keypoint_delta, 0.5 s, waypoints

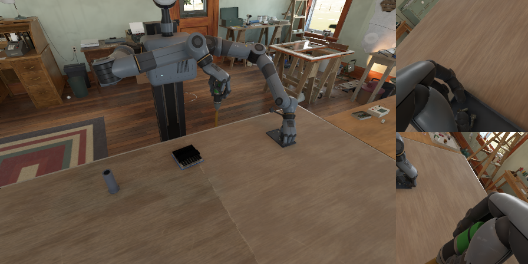R 87 372 758, 0 100 0, 89 0 -46, 26, tips 17 18 124, 25 60 125, 6 61 124, -14 42 56. L 470 716 839, -1 100 0, 4 0 100, 5, tips 17 -31 108, 25 -61 109, 6 -44 75, -13 -40 67. Base. Camera 722, -1 60 80, 100 2 0

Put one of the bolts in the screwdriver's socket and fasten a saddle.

R500499500512499494486499507t502530492i499488496m500484492r500500500 L500505501500500495500499504t500500500i500500500m500500500r500500500 B500500500
